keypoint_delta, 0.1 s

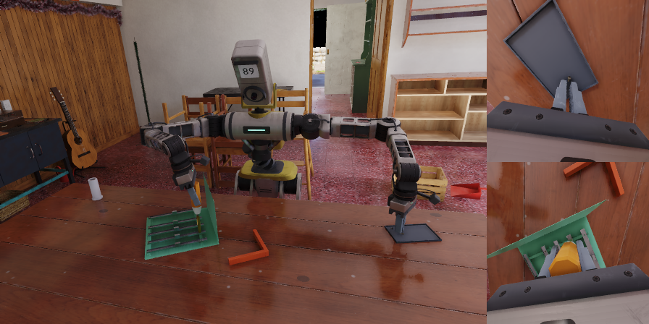R -194 509 957, 26 97 1, 6 -1 -100, 33. L 495 632 898, -1 100 0, -71 -1 -70, 7. Base. Camera 1417, -2 37 93, 100 6 0

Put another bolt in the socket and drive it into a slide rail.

R500505500501500490499500510 L500500500497500496503500503
